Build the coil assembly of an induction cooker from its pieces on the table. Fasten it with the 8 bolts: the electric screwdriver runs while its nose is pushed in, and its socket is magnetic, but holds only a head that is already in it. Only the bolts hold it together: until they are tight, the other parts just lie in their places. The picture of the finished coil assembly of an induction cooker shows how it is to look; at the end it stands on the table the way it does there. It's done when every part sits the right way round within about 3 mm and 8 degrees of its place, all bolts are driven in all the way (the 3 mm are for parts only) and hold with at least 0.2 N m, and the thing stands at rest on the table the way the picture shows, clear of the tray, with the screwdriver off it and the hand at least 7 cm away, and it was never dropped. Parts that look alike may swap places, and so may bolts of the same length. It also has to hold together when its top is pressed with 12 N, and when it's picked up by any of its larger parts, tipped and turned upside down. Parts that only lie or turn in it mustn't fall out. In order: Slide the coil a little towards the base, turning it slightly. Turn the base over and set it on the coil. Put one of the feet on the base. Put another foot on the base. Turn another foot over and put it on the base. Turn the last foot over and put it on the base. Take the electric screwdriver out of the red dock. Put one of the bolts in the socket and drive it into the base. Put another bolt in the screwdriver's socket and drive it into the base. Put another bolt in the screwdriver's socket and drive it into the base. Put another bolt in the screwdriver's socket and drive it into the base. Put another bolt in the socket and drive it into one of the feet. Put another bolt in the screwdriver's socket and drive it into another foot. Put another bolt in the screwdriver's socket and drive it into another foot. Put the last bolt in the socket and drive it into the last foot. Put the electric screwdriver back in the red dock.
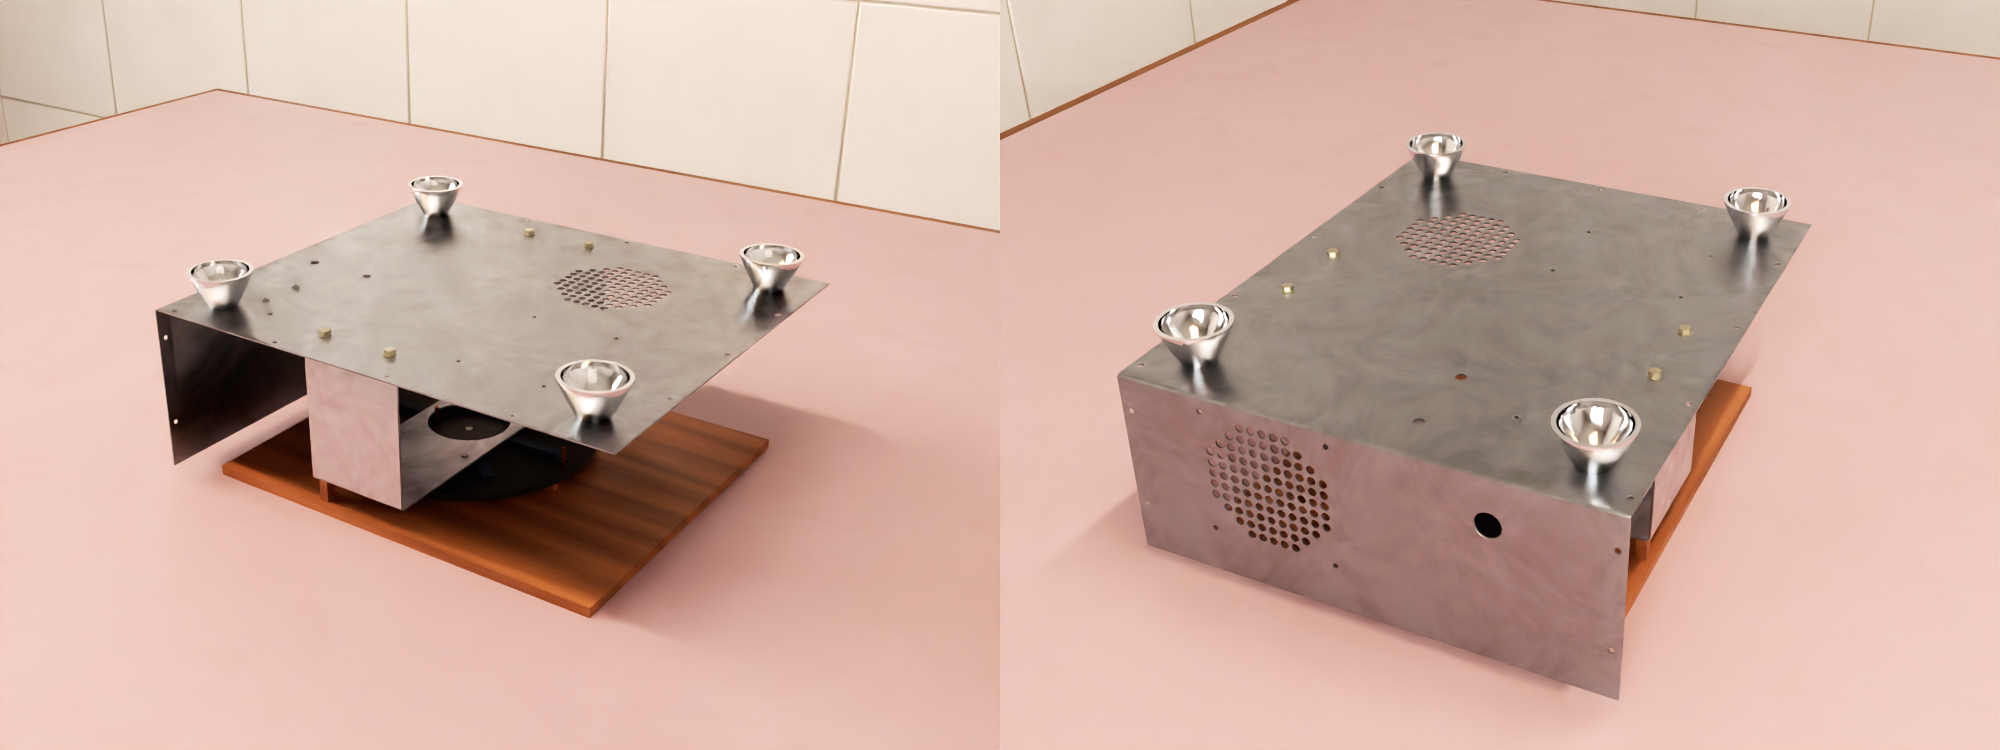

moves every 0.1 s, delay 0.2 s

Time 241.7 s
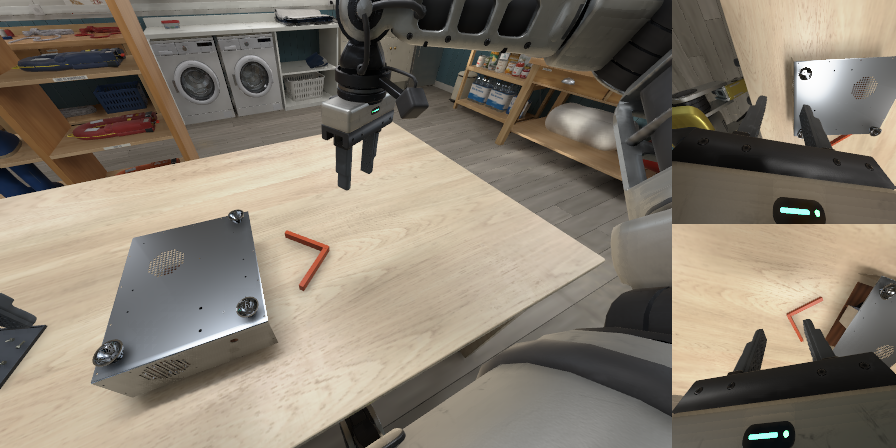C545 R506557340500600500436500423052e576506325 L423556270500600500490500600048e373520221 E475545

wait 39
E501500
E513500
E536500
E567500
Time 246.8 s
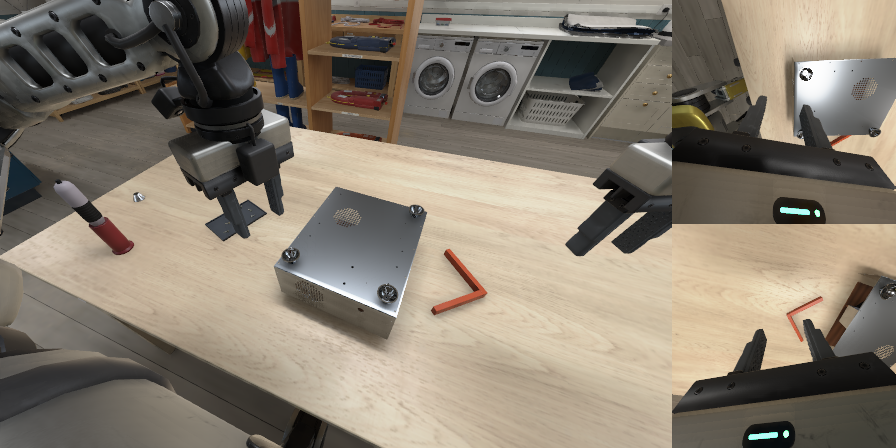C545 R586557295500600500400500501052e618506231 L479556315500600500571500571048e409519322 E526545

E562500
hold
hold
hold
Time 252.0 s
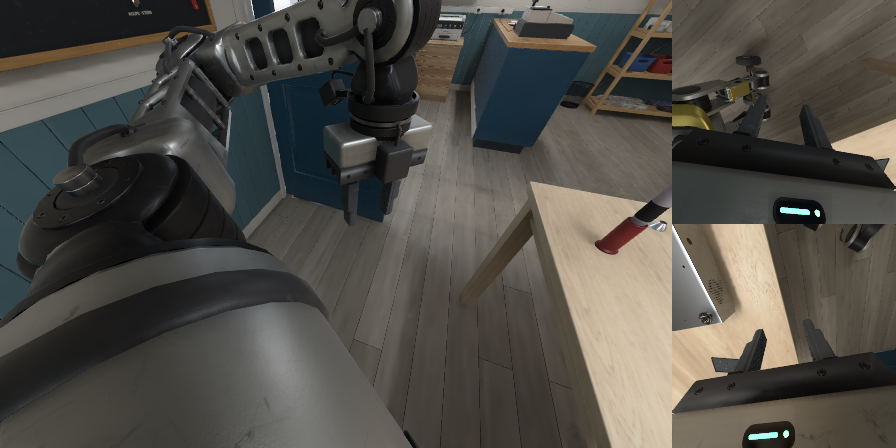C545 R601558260500600500407500538052e603505188 L509557318500600500592500540048e449522352 E555545

R502500495e498497494 L504500499500501500500 B500500569
R502500493501502500500 L506500498500502501500 B500500563
R502500491 L507499498500503501500 B500500556
R503500489500503500500 L509499498500503500500 B500500548
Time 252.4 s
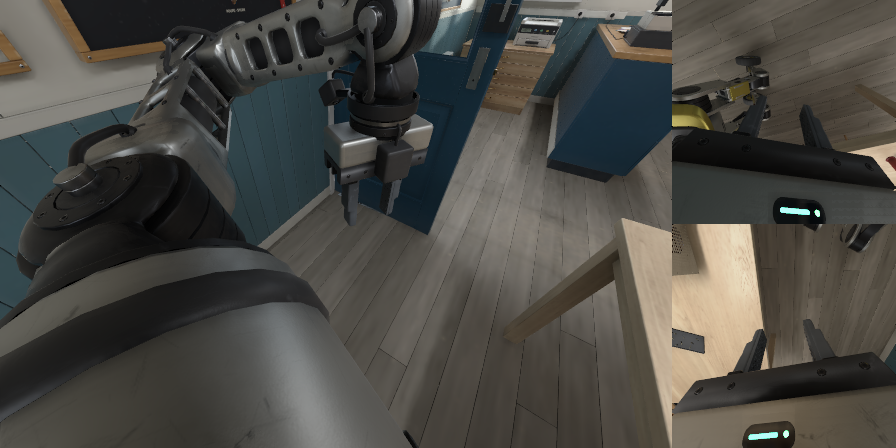C545 R601557259500600500407500538052e603505187 L510557317500600500592500540048e449521352 E555545

R503500487500503499500 L510500498500503500500 B500500540
R503500486500504499500 L511500497500503500500 B500500531
R504500485500504500500 L512500496500504500500 B500500521
R504500483500504501500 L513500496500504500500 B500500511
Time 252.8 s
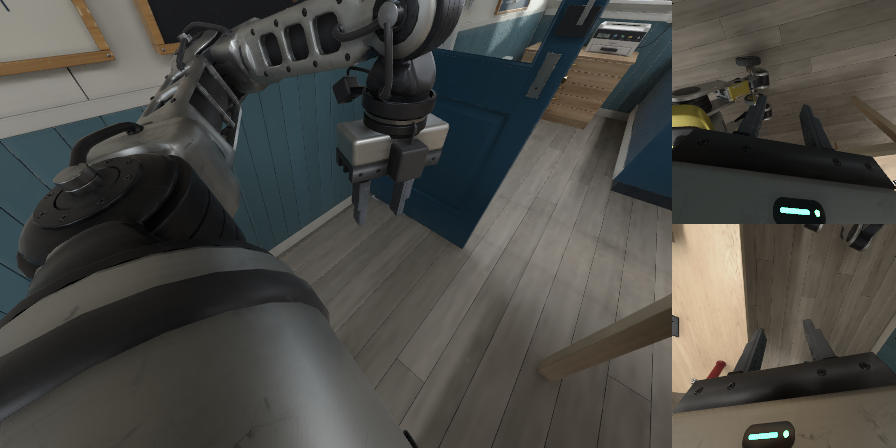C545 R602557254500600500409500542052e603505182 L513557317500600500593500536048e454521353 E555545

R503500482500504500500 L513500496500504500500 B502500503
R503500485500504500500 L512500496500504500500e512495501 B507500500
R502500490 L508501497500503500500 B515500499
R501501495499501501500 L505501499 B524500500
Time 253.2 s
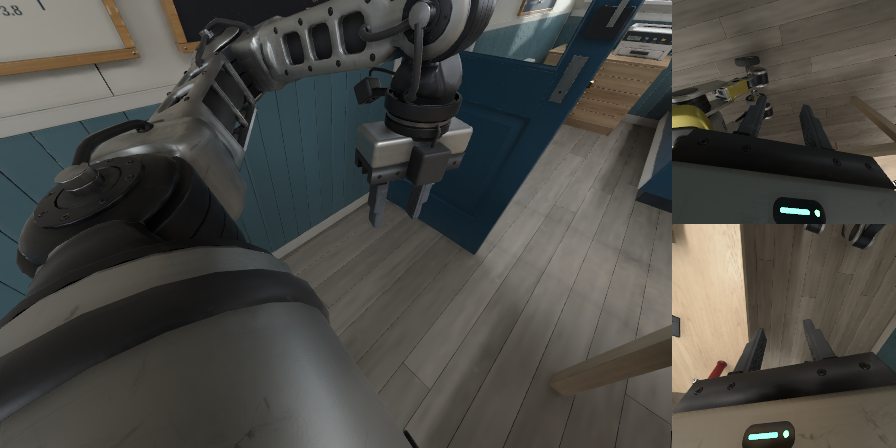C545 R604557247501600501412500547052e602506175 L519557315500600500595500530048e461520354 E555545

R501501498499501500500 L503500500 B532500500
B539500500
B545500500
R501500501 B551500501
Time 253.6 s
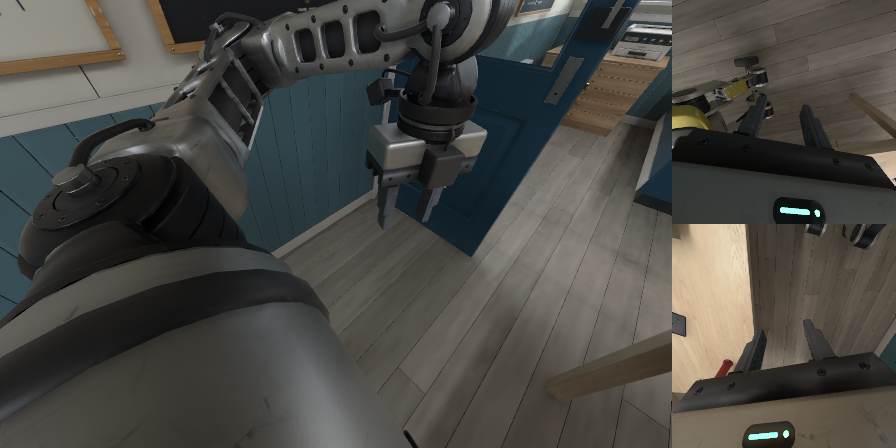C545 R604557244500600500413500550052e602506172 L521557314500600500596500528048e464519354 E555545

B556500500
B561500500
B565500500
B567500500
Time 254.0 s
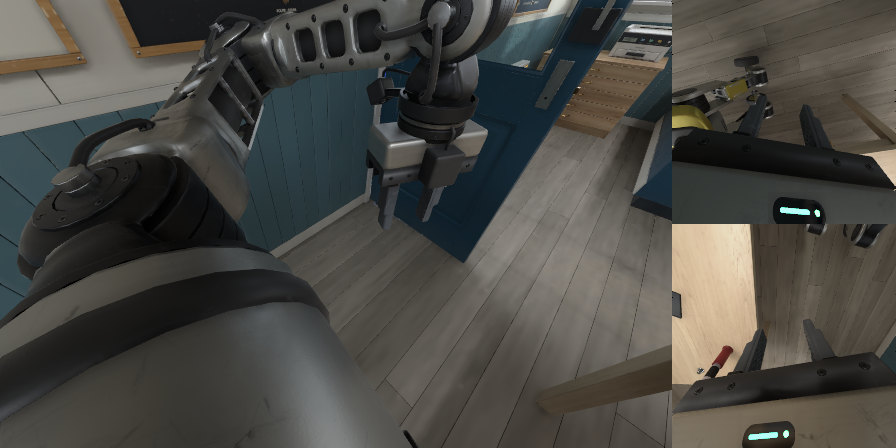C545 R605557244501600500413501550052e602506173 L521556314500600500596500528048e464519354 E555545

B569500500
B570500500
B571500500
B570500500
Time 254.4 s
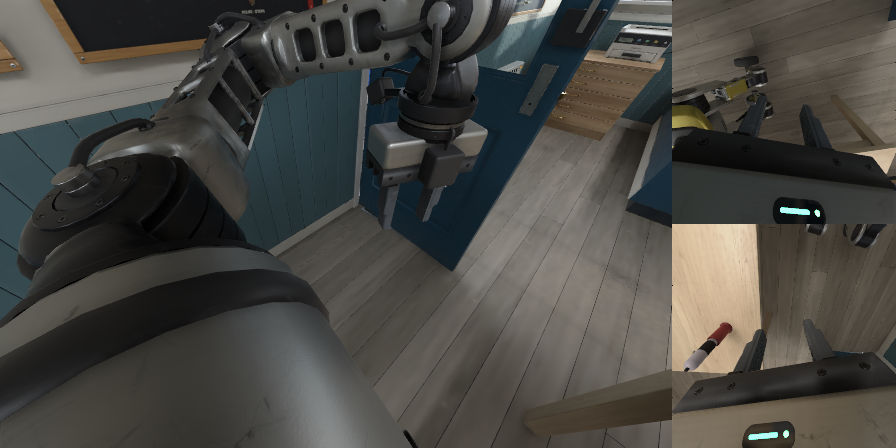C545 R605557244500600500413501550052e602506173 L521556314500600500596500528048e464519354 E555545

B567500500
B564500500
B561501500
B557501500
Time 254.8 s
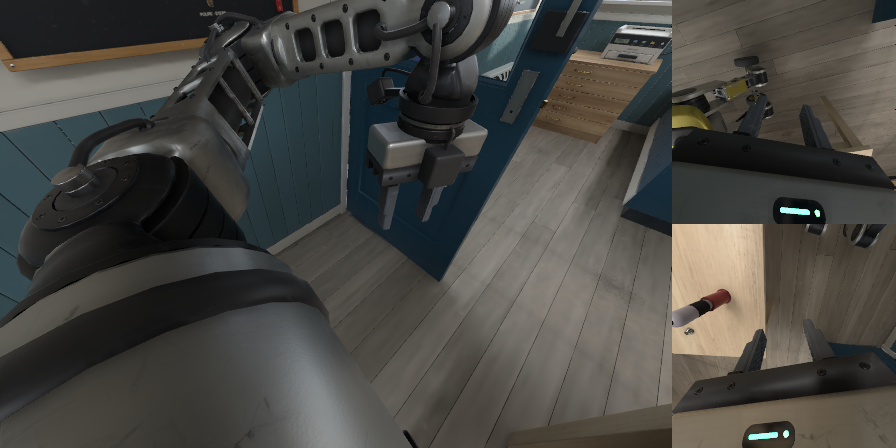C545 R605557244500600500413500550052e601506172 L521557314500600500596500528048e464519354 E555545

B551500500
B545499500
B539500500
B532500500
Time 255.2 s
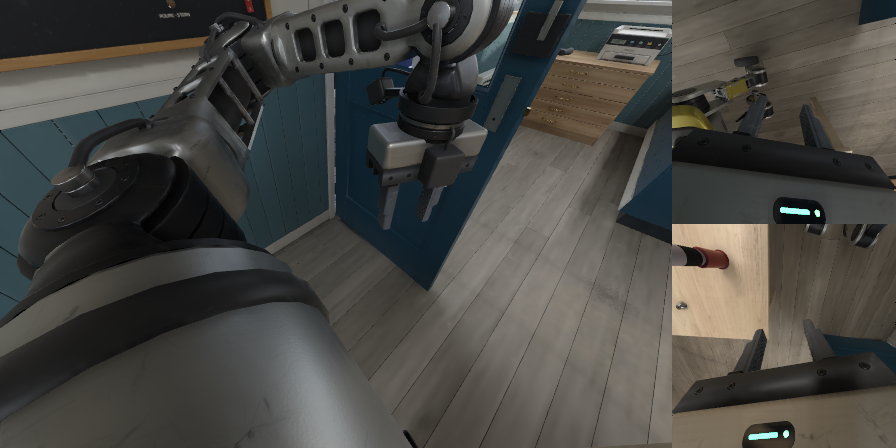C545 R605557244500600500413500550052e601506172 L521557314499600500596501528048e464519354 E555545

B524500500
B516500500
B508500500
B503500498
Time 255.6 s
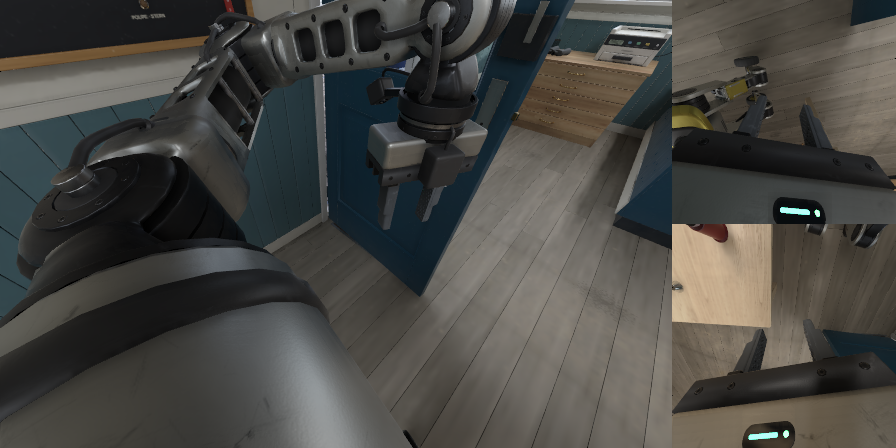C545 R605557244500600500413500550052e601506172 L521557314499600500596501528048e464519354 E555545

R499500497 L501500499500501500500 B502500493
R501500493501502500500 L505500498500502500500 B504500485
R502500490500503500500 L508500497500503500500 B506500477
R502500488500503500500 L510500496500503500500 B509500470
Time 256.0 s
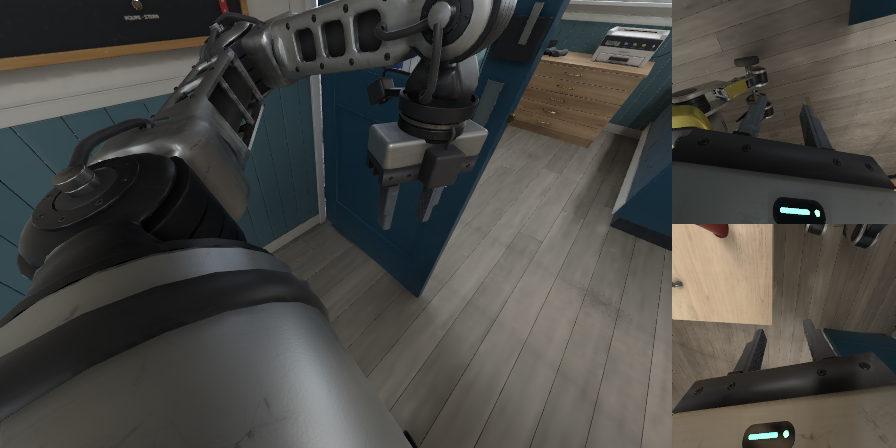C545 R605557244500600500413501550052e602506172 L521556314500600500596500527048e465519354 E555545

R501500487500503500500 L510500496500503500500 B511500463
R502500487500503500500 L510500496500503500500 B512499456
R501500487500503500500 L509500496500503500500 B514499450
R501500487500503501500 L509500496500503500500 B516499444
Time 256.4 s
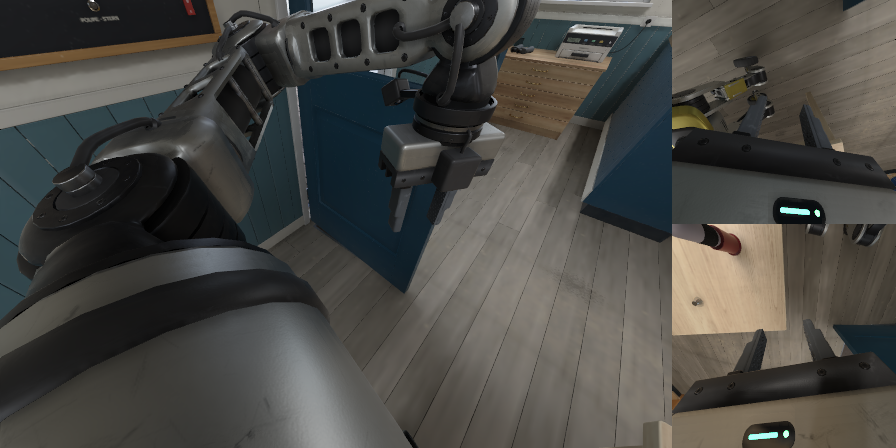C545 R605557239501600500416500554052e600508167 L525556313500600500597500523048e469518354 E555545

R501501489500503501500 L508501497500503500500 B517499439
R501501491500503500500 L508501497500503500500 B518499434
R500500490 L507500496500502499500 B519499429
R500500491499502500500 L506500497500502499500 B520499425
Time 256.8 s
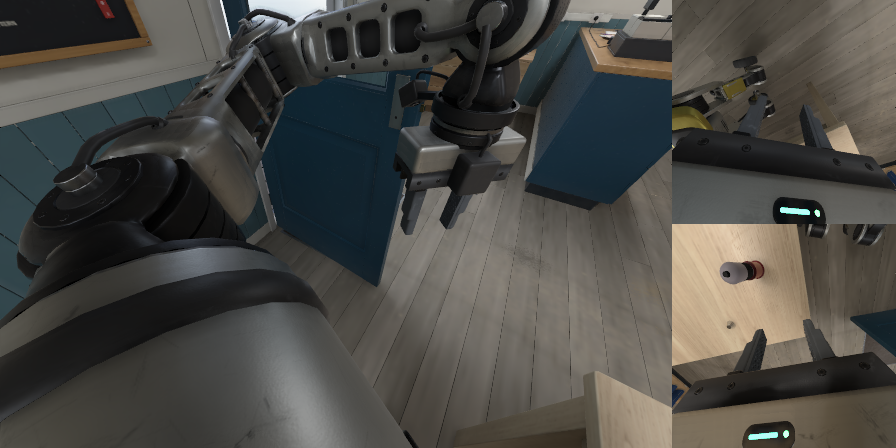C545 R605557234500600500418500558052e599509162 L529557311499600500598501518048e474518354 E555545

R500500492499502500500 L505500497500502500500 B521499423
R500500494500502500500 L504500498 B522498420
R500500495 L504500498500501500500 B523498418
R500500496500501500500 B523498417
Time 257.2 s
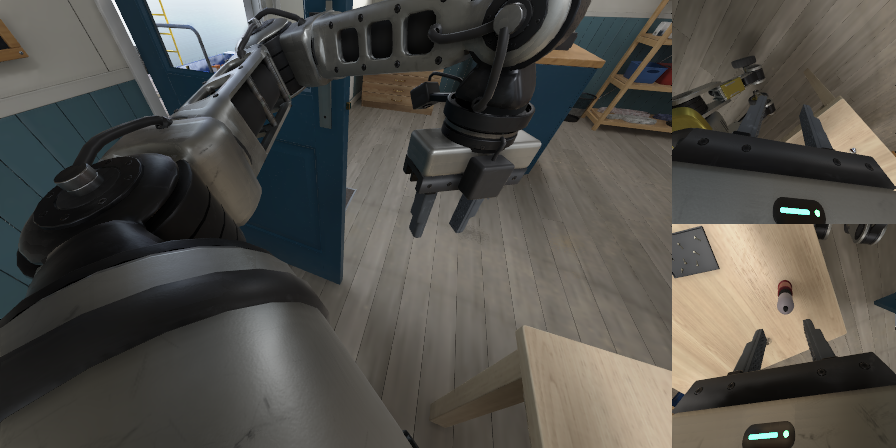C545 R606557230500600500420500560052e598510159 L532557310500600500599500515048e477518353 E555545

R500500497 L502500499500501500500 B523498417
B523498418
R500500500 B522499419
L499500501 B522499420
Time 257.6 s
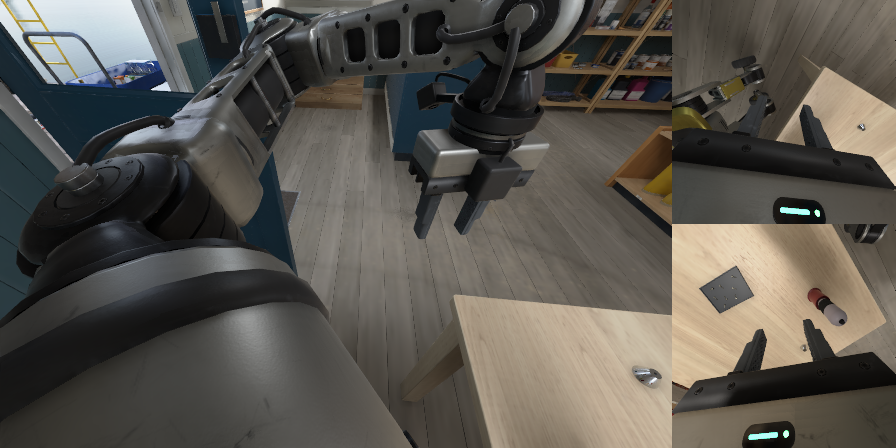C545 R606557228500600500421500562052e597511157 L533557309500600500599500514048e478517353 E555545

R500499502 L498499501 B521499422
R500500503500499500500e500495503 L498499501500499500500 B520498426
R500500504 L497500501 B519498430
R500500505500499500500 L495500501500498500500 B519499434
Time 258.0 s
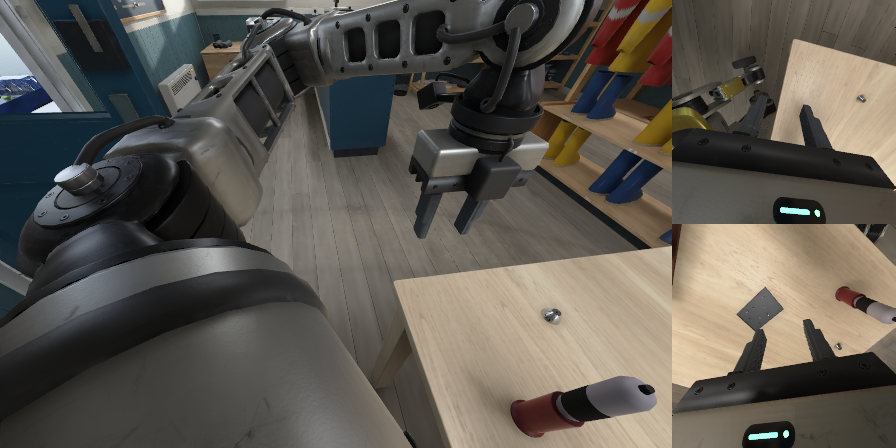C545 R606557228500600500421500562052e597511157 L533557309500600500599501513048e478517353 E555545

R500500507500498500500 L495500502 B517499438
R500500509500498500500 L495500503500498500500 B515499444
R499500509500498500500 L493500503501498499500 B514500450
R499500510500497500500 L492500503501497499500 B512500456
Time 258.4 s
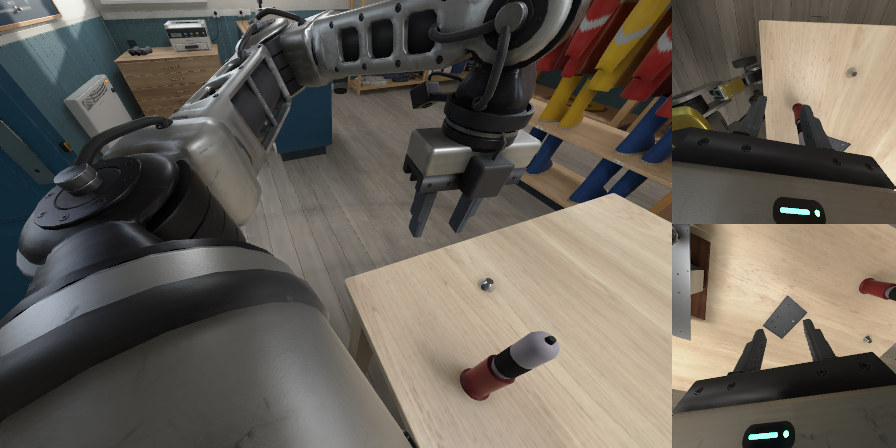C545 R606557231500600500420500560052e598509159 L531557310499600499599501516048e476518353 E555545

R499500512500497500500 L492500504500497500500 B510500463
R500500511500497500500 L492500503500497500500 B508500470
R499499511500497500500 L491500503500497500500 B506500478
R499499513500497500500 L490500504500497500500 B504500485
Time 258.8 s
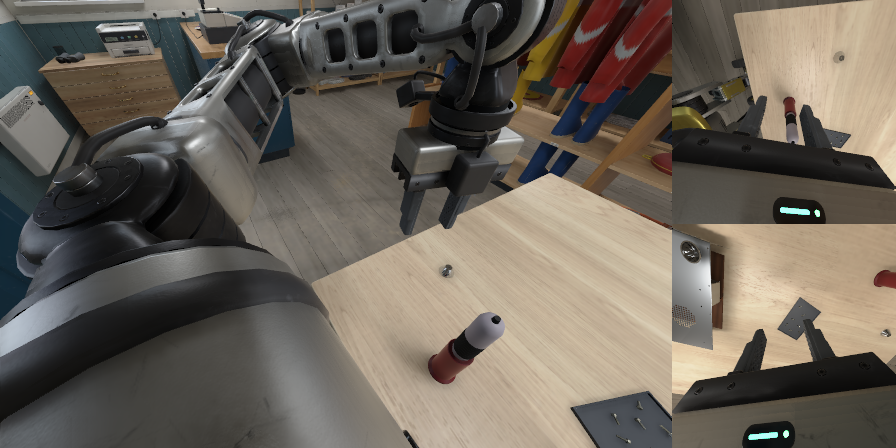C545 R605557235500600500418500557052e599508164 L528557311500600500598500520048e472518354 E555545

R499500513500497500500 L490500504500497500500 B502500492
R498500512500497500500 L490500504500497500500
R498500511500497500500 L492500503500497500500
R499500508 L494500502
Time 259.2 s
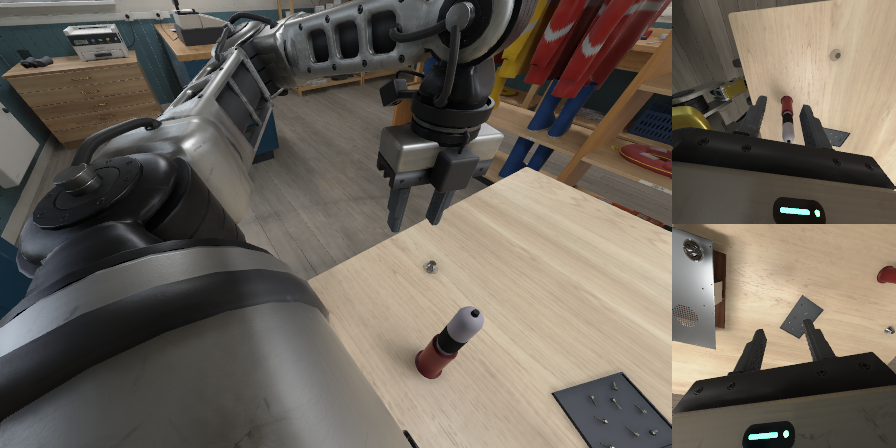C545 R605557241500600500415500553052e601507169 L524557313500600500597500524048e467519354 E555545

R500500505500499500500 L497500502500499501500
R500500502
L500500500
hold
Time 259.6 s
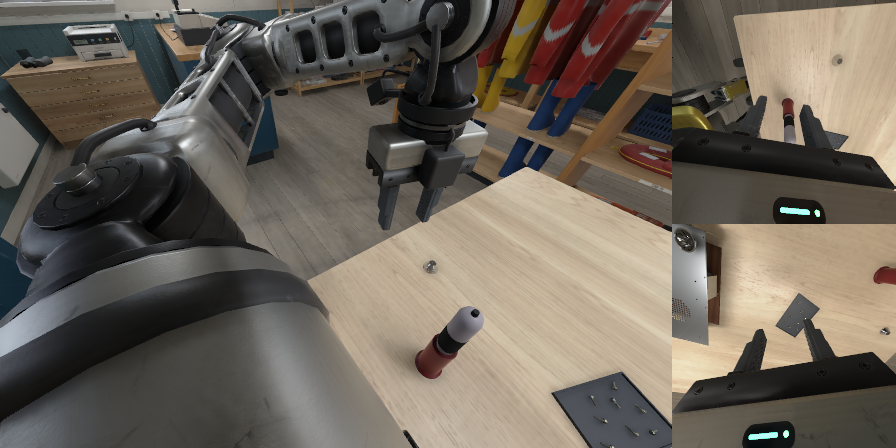C545 R605557244500600500413500550052e601506172 L521557314500600500596500527048e464519354 E555545

hold
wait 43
L502501501
L505503504
L511507508500501500500
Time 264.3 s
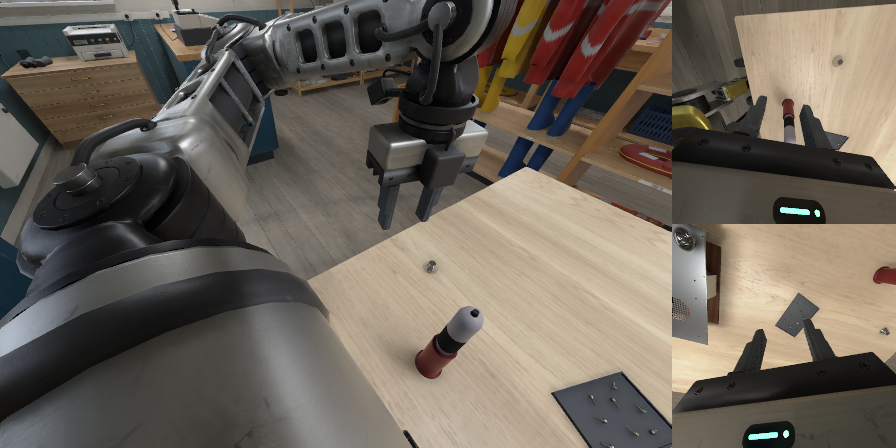C545 R605557244500600500413500550052e602506173 L521557314499600500596500527048e464519354 E555545

L519511514500502500500
L527516519500503500505
L532522523500504500500
L533526524500504499500
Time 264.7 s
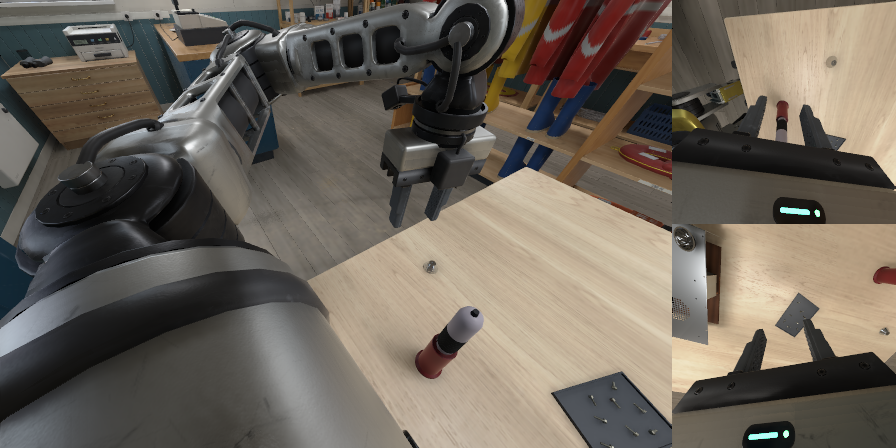C545 R605557244500600500413500550052e602507173 L528560319499600500597501525048e467521354 E555545

L532530524500504499500
L529534522501504499500
L526537520501504499500
L523539518500503499500
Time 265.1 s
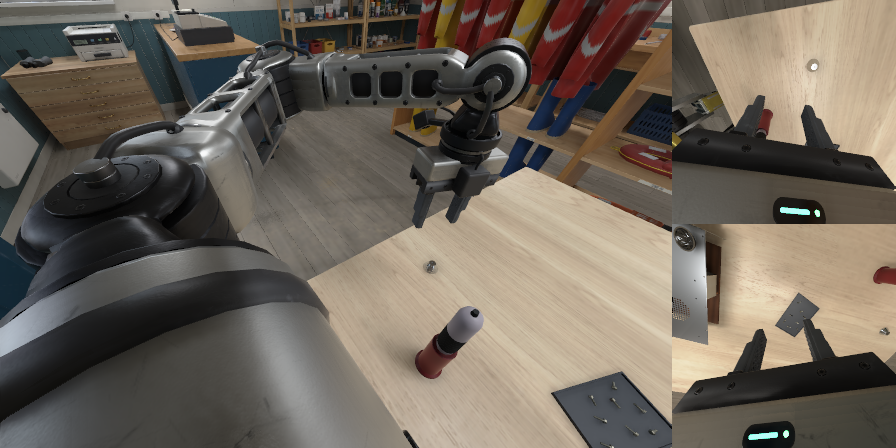C545 R605557244500600500413500550052e602506173 L541572329499600499598501520053e474526355 E555545

L520542516500503499500e513513498
Re500500500 L517544514501503499500
L514545511501503499500e511517496
L511545508500502499500
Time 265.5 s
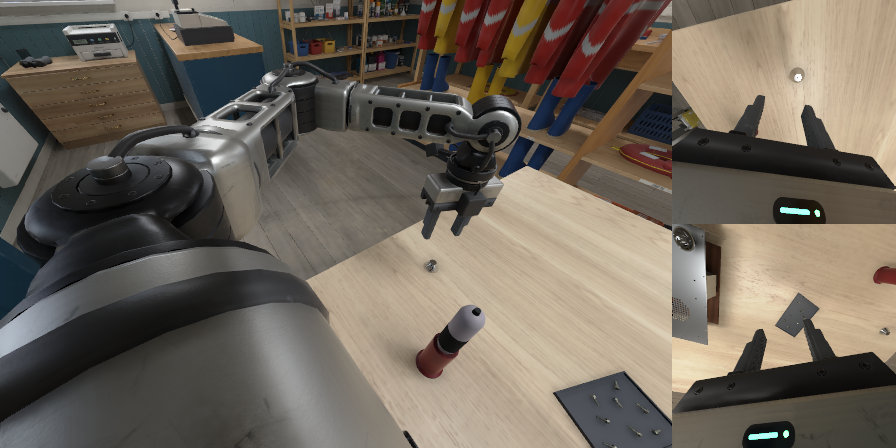C545 R605555244500600500413500550052e601505173 L551589337499600500599501515053e481530354 E555545

L507544505
L505537504500501500500
L503529502
L502520501
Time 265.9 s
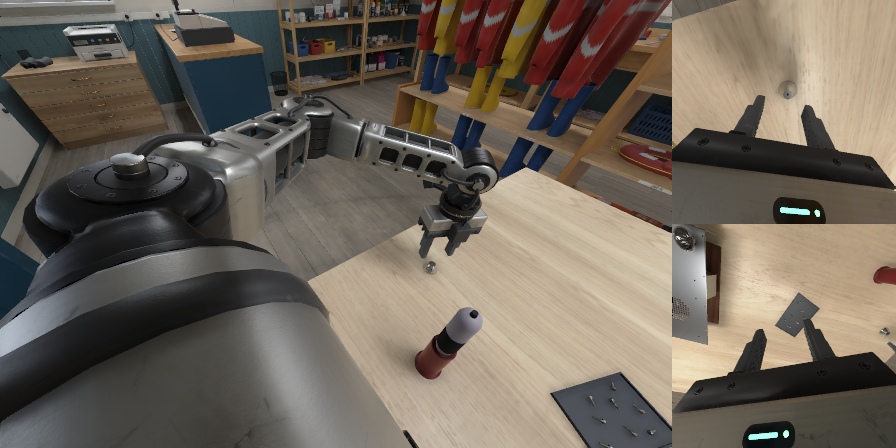C545 R605558244500600500413500550052e602507172 L555610340499600499599501512053e485540352 E555545

L501512500
L500506500
L500503500
hold
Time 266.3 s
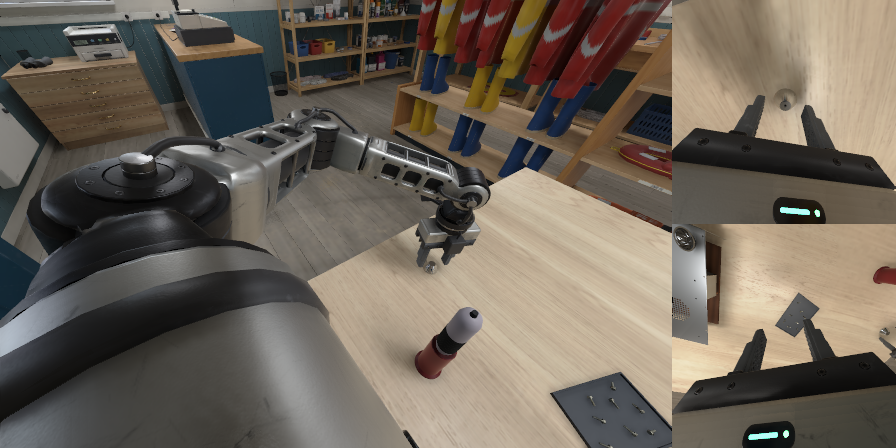C545 R605557244500600500413500550052e602507172 L556618340499600499599501511053e487545350 E555545

hold
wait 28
L500501500
L501502500
L501505500
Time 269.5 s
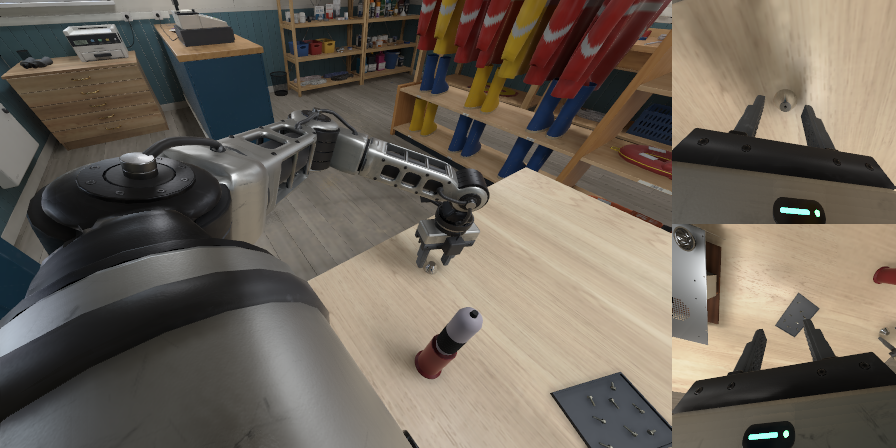C545 R605557244500600500413500550052e602507172 L556618340499600500599501512053e487545350 E555545

L501508500
L501509500
L500509500500500499500
L500508500
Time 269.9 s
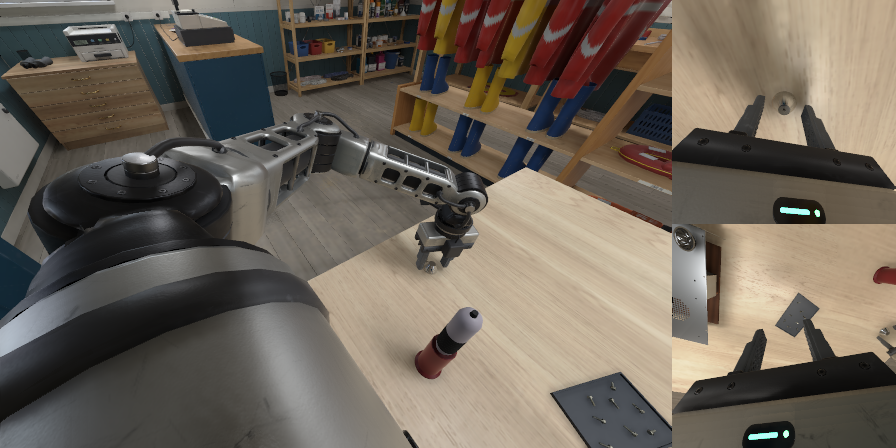C545 R605557244500600500413500550052e602507172 L556621340499600500599501512053e488546350 E555545

L500505500
hold
L500502500500500500481
hold
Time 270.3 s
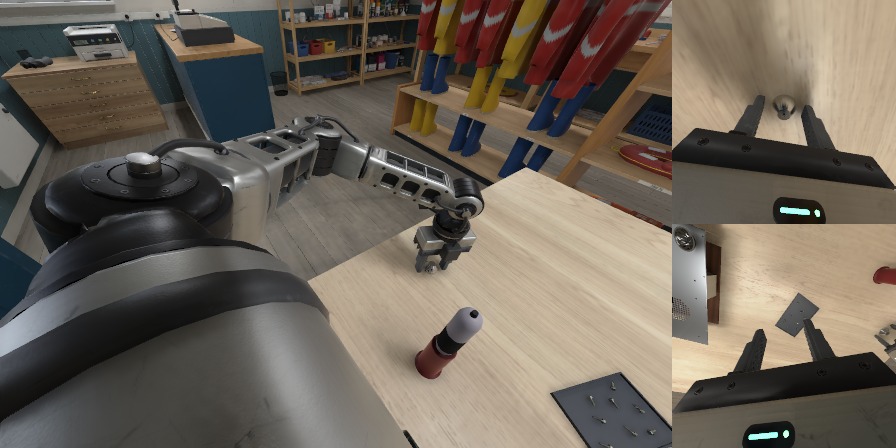C545 R605557244500600500413500550052e602507173 L556623340500600500599500512053e488547350 E555545

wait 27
L500501500
L500498500
R500499502501501501500 L500491499500501500500
R500496504502503502500 L502478498499502498500
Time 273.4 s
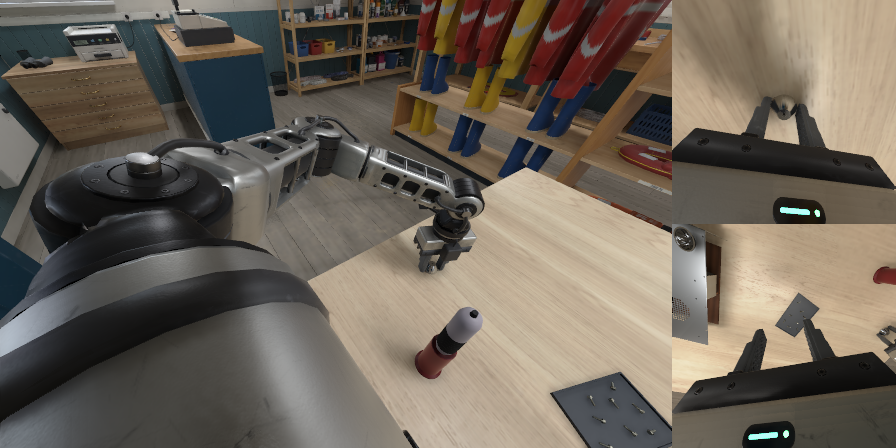C545 R605557244500600500413500550052e602507173 L556623340500600500599500512036e488547350 E555545

R499492506503506505500 L503467495497503496500
R498488511506510509500 L504459492495505494500
R497486515508514513500 L507453488494508492500
R497485518510518517500 L508449484492510489500
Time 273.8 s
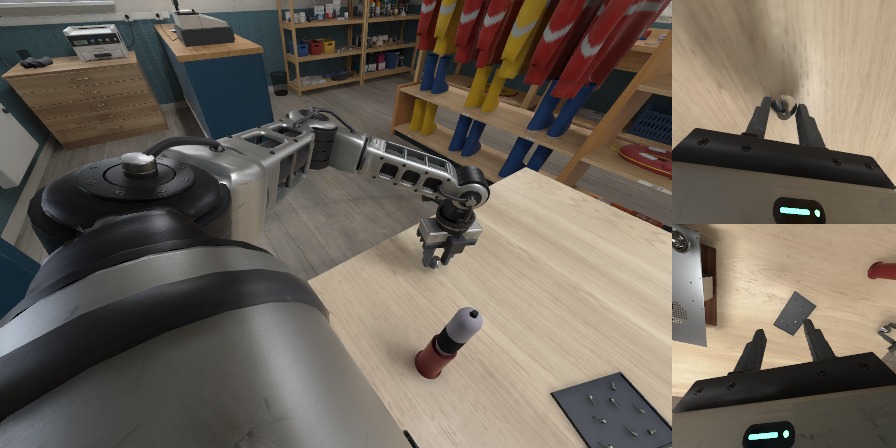C545 R604556246496600503416495554052e602507173 L557615339503600498600497509036e486544351 E555545

R497486520511521521505 L509448480491512487500e485484505
R497488519510523525500 L512450477491513484500
R497490519509523528500 L514453475491513483500
R497492518508522530500 L513456473491513482500
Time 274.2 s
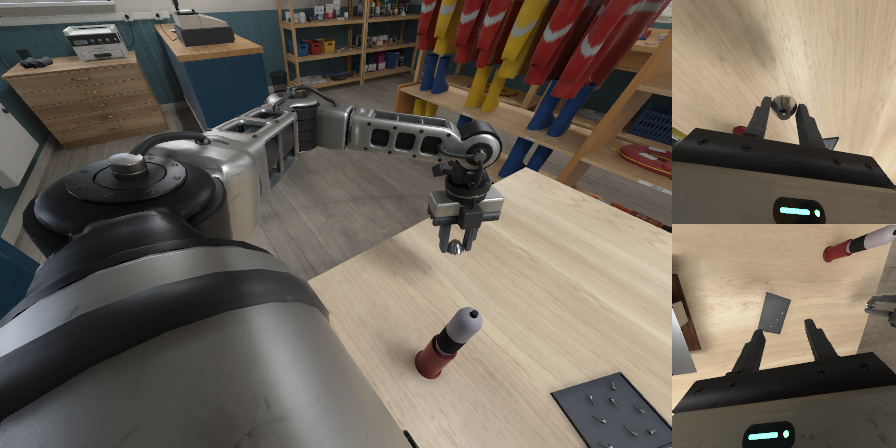C545 R603549254474594520437468571057e602509173 L560593332518597485598481496036e480537353 E555545

R497494518506521531500 L513458472491513481500
R497496518504519533500 L513461472492512480500
R497497518503517535500 L514464472493512480500
R497499518502515536500 L516466472493512479500
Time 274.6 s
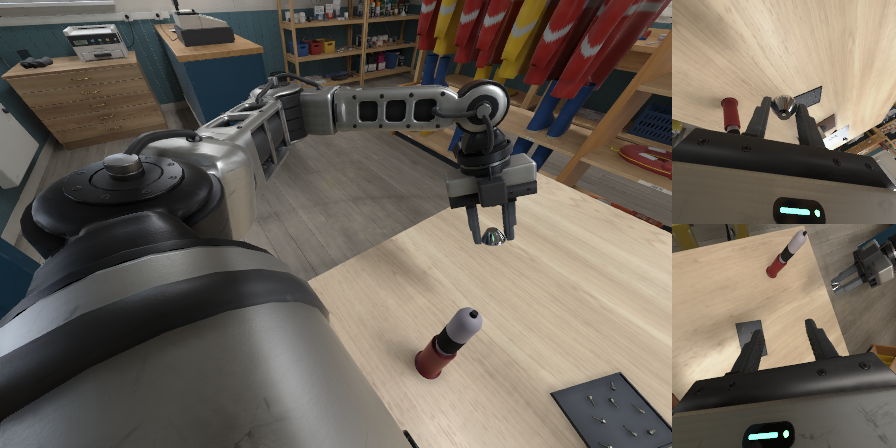C545 R602546262447573543485441580057e604516172 L566573321539586468587454481036e475535354 E555545

R497501517501513536500e502521504 L518467471494511478500
R496503516500510537500 L518471470495510478500e504506499
R495505517499507538500 L520475469495509478500
R493508518499505538500 L523480467496508477500
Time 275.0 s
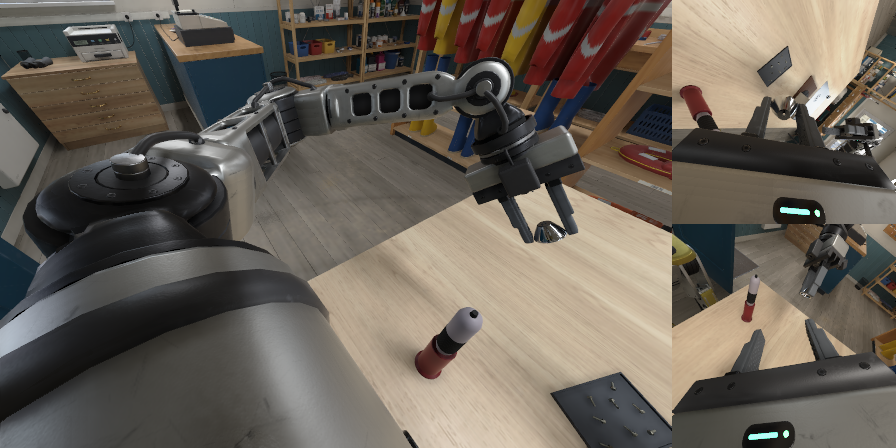C545 R600545269429537560535445576057e605524173 L573557308556567452563428473036e475537354 E555545

R491512519499503535500 L523489467496506479500
R488510519499501529500 L522494470497505482500
R486506519500499522500 L519498475498503486500
R486503517500499514500 L514501482499502491500
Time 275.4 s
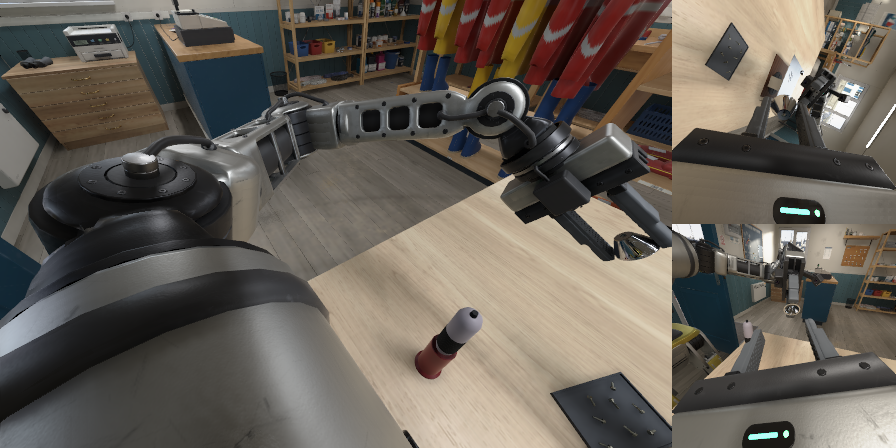C545 R597549277424497565564476573057e605537179 L582549294568543441533410472036e480543352 E555545

R487500513500500507500 L509502489499501496500
R490498509 L505502495
R494498505
L501501500
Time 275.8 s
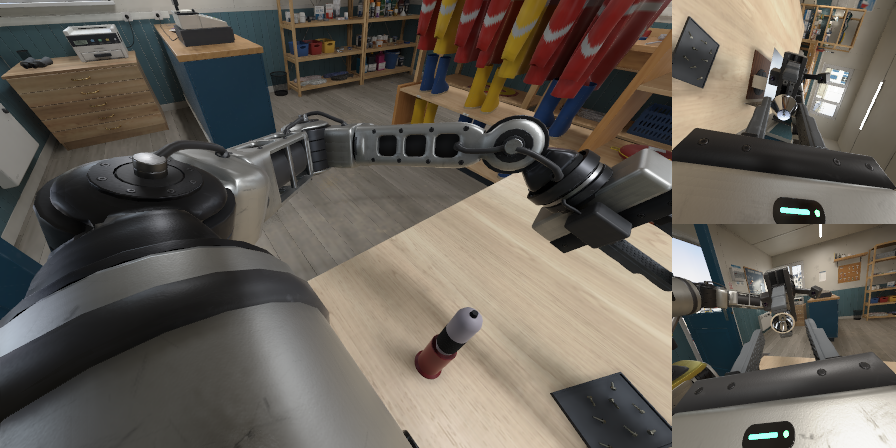C545 R591550284427479565567492574057e605544184 L589549286571532437518406473036e486548350 E555545

hold
hold
hold
hold
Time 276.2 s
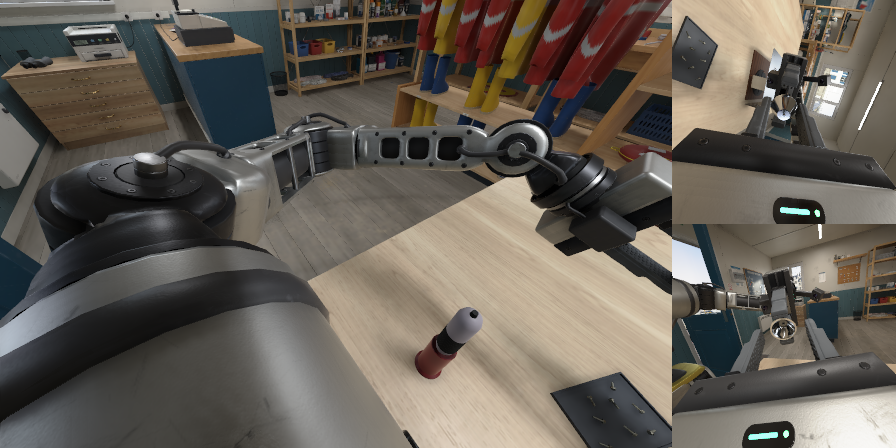C545 R590550286427479565567492573057e605544185 L590550286571532438519405473036e487548350 E555545

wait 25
R499500501
hold
R498499502500500501500
R497498502501500501500
R497498502501500501500
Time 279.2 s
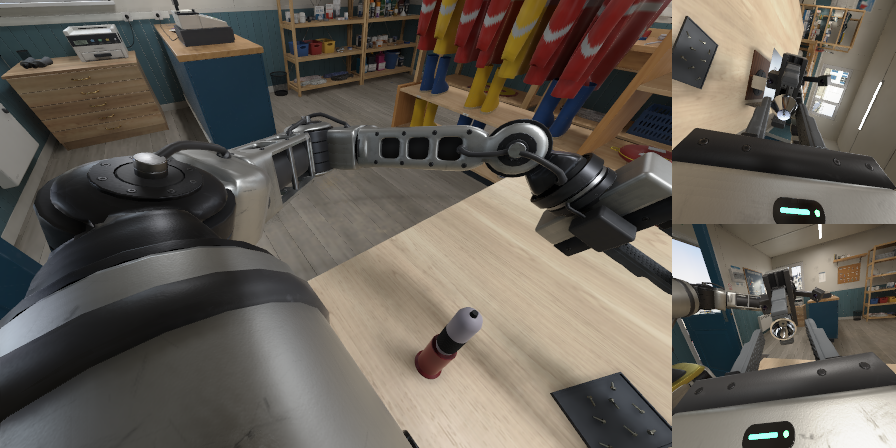C545 R590550286427479565568492573057e605544185 L590550286571532438519405473036e487548350 E555545

R498499501
hold
hold
R500500500500499500474
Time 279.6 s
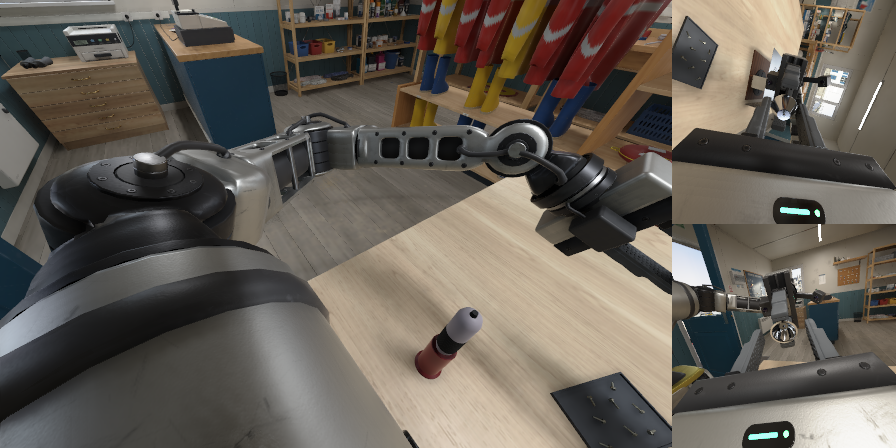C545 R589549287427478565568492573057e605545185 L590550286571532438519405473036e487548350 E555545

hold
R500500501500500500500
hold
hold
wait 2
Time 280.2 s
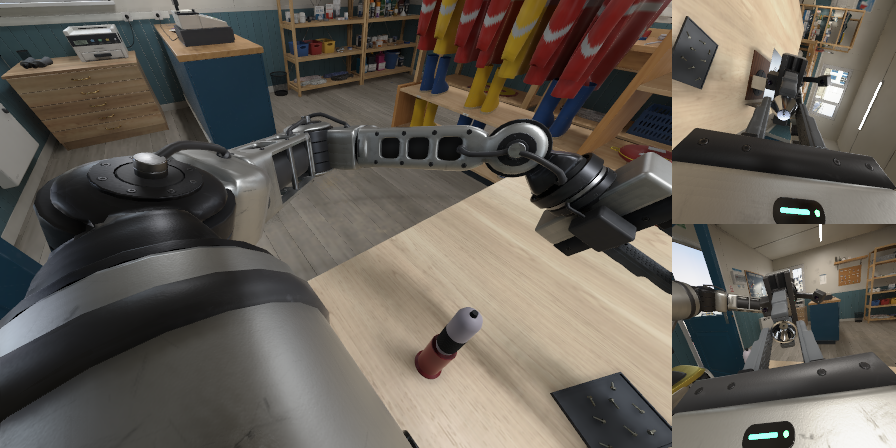C545 R589549287427478564567492574035e605545185 L590550286571532438519405473036e487548350 E555545

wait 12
E493500
E473500
E443500
E411500
E383500
L500500499 E361500
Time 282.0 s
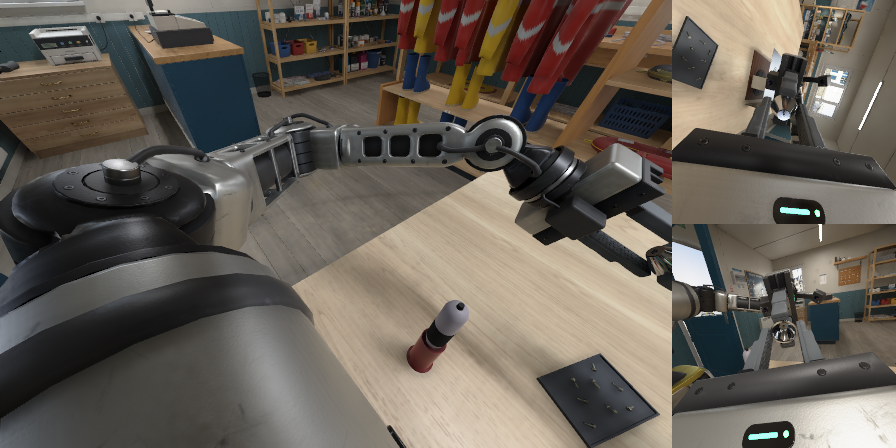C545 R583549295421478557560492580035e609545196 L584550294577532445521405475036e476548348 E549545

E348500
E344500
E349500
E364500
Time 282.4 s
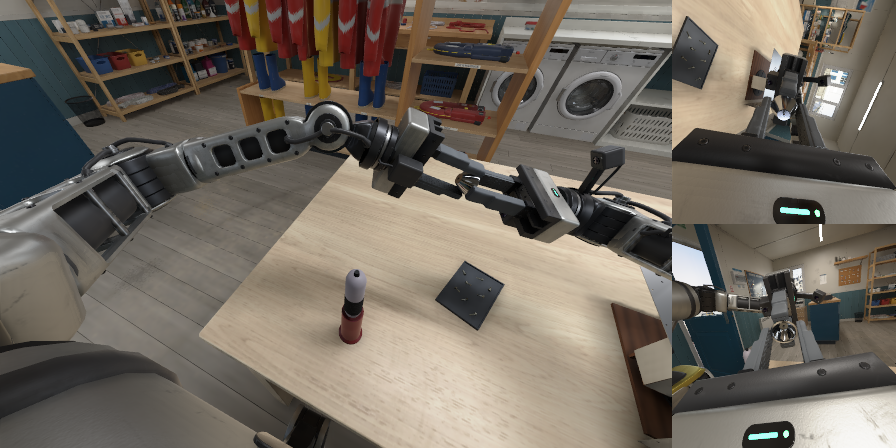C545 R537549331403478506508492599035e612545260 L539550331595532494531405490036e418548319 E517545

E388500
E418500
E452500
hold
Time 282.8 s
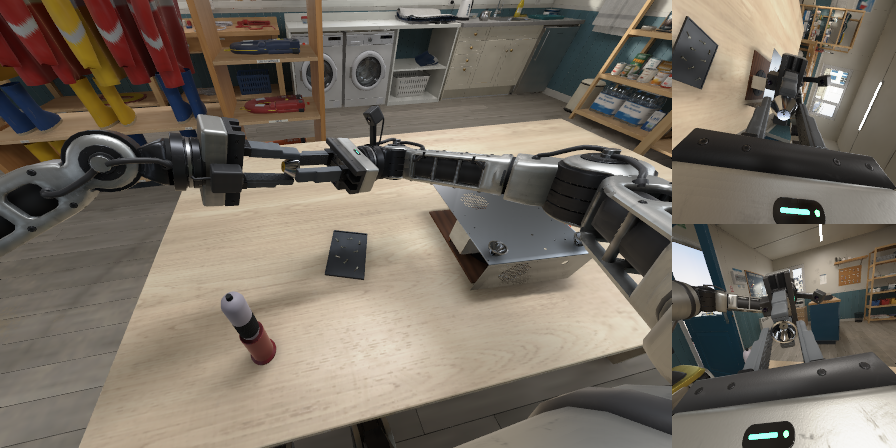C545 R474549336417477449449492586035e576545321 L475550336581532550531405510036e384548257 E482545

hold
hold
hold
hold
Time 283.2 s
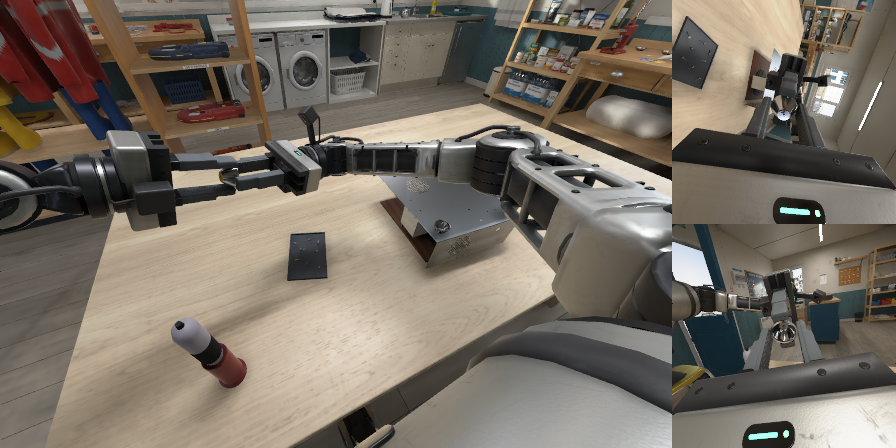C545 R458549330426477436436492576035e560545333 L459550331571532562529405515036e381548238 E473545

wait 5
R500500500 L500500499500500500517
R501500501 L498498498
R504501503 L494496495
R510502508502500499500 L487493490498500500500
R516503514505501497500e509489501 L481491486495498500500
